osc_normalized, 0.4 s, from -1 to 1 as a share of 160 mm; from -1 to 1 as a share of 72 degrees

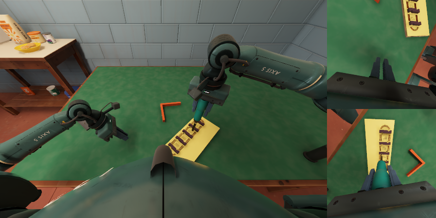R 380 -139 204, 1 -1 -100, 50 86 0, 35. L 350 177 58, 0 -49 -87, -89 -39 23, 10. Base. Head 0 48. Camera 108 0 512, 67 0 -74, 0 -100 0

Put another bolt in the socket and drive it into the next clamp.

[0.000, 0.000, 0.000, 0.000, 0.000, 0.000, 0.98, 0.230, 0.484, -0.019, 0.112, 0.062, 0.122, 0.82, 0.000, 0.000, 0.000, 0.000, 0.000]
